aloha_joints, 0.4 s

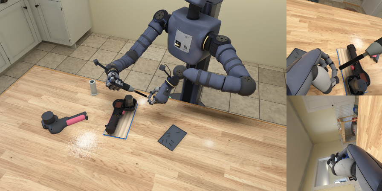R joints 54 4 -31 68 114 -31 66, 691 76 352, -5 74 67, 82 41 -39, 0, tips 36 65 102, 20 39 68, 6 37 69, -9 32 68, -21 29 65. L joints 87 57 -87 122 55 -63 132, 554 140 169, 25 -70 -67, -76 -57 31, 0, tips 18 -39 106, 19 -51 108, 7 -45 63, -10 -43 56, -22 -41 51. Torso joints 585. Base. Camera 1151 725 1016, -49 -52 -70, -73 69 0
[1.516, 1.002, -1.514, 2.127, 0.958, -1.101, 2.298, 0.00, 0.018, -0.039, 0.106, 0.019, -0.051, 0.108, 0.007, -0.045, 0.063, -0.010, -0.043, 0.056, -0.022, -0.041, 0.051, 0.943, 0.068, -0.540, 1.183, 1.985, -0.536, 1.147, 0.00, 0.036, 0.065, 0.102, 0.020, 0.039, 0.068, 0.006, 0.037, 0.069, -0.009, 0.032, 0.068, -0.021, 0.029, 0.065, 0.585, 0.000, 0.000, 0.000]

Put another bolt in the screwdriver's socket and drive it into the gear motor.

[1.522, 0.989, -1.507, 2.112, 0.977, -1.106, 2.293, 0.00, 0.021, -0.054, 0.095, 0.021, -0.040, 0.102, 0.007, -0.045, 0.063, -0.010, -0.043, 0.056, -0.022, -0.042, 0.052, 0.946, 0.073, -0.546, 1.187, 1.981, -0.530, 1.160, 0.00, 0.034, 0.073, 0.097, 0.019, 0.046, 0.054, 0.006, 0.044, 0.053, -0.009, 0.039, 0.047, -0.021, 0.040, 0.050, 0.586, 0.000, 0.000, 0.000]
